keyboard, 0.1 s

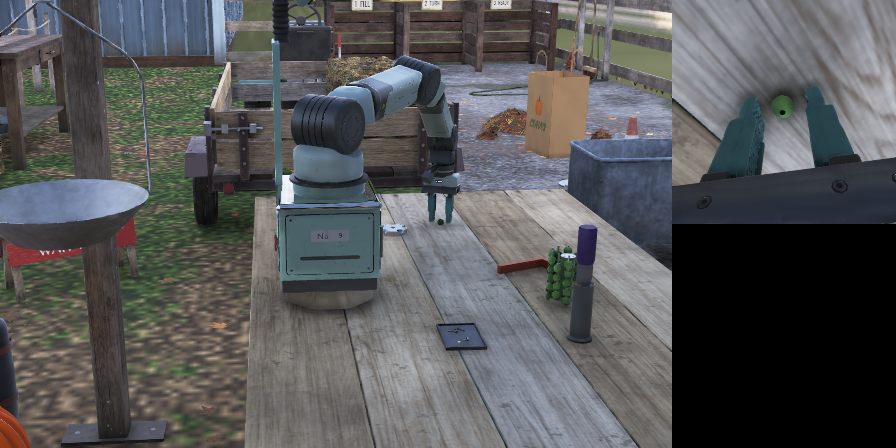R 284 673 2332, 0 100 0, -94 0 35, 36. Camera 694, 0 28 96, 100 0 0

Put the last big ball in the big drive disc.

> f1 w1
